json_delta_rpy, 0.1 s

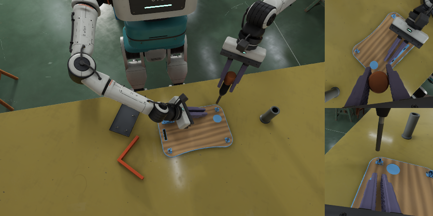R 457 151 36, -14 80 -59, 99 17 -1, 9. L 445 206 227, 29 -20 -94, -58 -82 0, 34. Base. Camera 806 -93 871, -43 7 -90, 16 99 0

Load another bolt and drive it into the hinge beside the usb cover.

{"right": {"position": {"x": -0.5, "y": -5.5, "z": 6.7}, "rotation": {"roll": -1.6, "pitch": 3.0, "yaw": -2.1}, "grip": 0.10}, "left": {"position": {"x": 0.4, "y": -8.6, "z": 3.0}, "grip": 0.19}}
